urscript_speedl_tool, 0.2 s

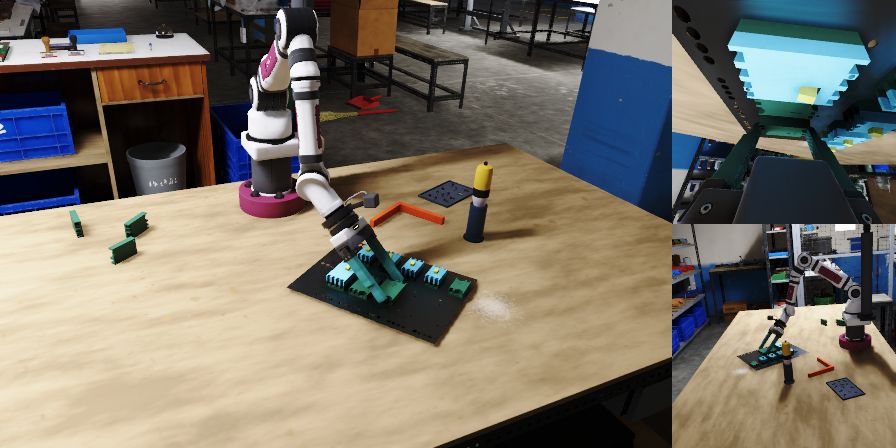R 115 588 858, 61 71 -36, 51 0 86, 65. Camera 621, 1 47 88, 100 -2 0

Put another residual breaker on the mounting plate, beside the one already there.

speedl(in_tool([0.012, -0.001, 0.005, 0.00, 0.00, 0.00]), a=5)
rq_move(81)
